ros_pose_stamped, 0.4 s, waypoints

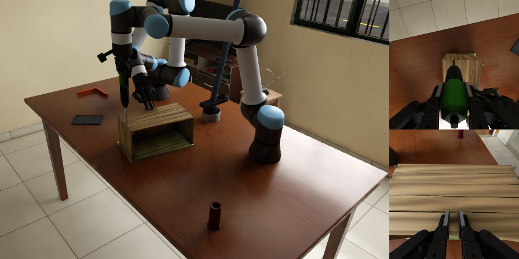R 390 -34 943, 14 70 -70, 98 -19 0, 14. L 560 39 1131, 1 0 -100, -20 -98 0, 33. Camera 1223 1163 1638, -60 -63 -49, -74 67 4
right_pose: {position: {x: 0.3896, y: -0.0343, z: 0.9427}, orientation: {x: -0.713, y: -0.586, z: -0.298, w: 0.244}}
right_gripper: {position: 0.0141}
left_pose: {position: {x: 0.5599, y: 0.0392, z: 1.1311}, orientation: {x: 0.995, y: -0.100, z: 0.004, w: 0.002}}
left_gripper: {position: 0.0327}

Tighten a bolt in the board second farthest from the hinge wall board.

right_pose: {position: {x: 0.3894, y: -0.0342, z: 0.9407}, orientation: {x: -0.714, y: -0.586, z: -0.296, w: 0.243}}
left_pose: {position: {x: 0.5600, y: 0.0391, z: 1.1235}, orientation: {x: 0.995, y: -0.100, z: 0.004, w: 0.002}}
left_gripper: {position: 0.0229}
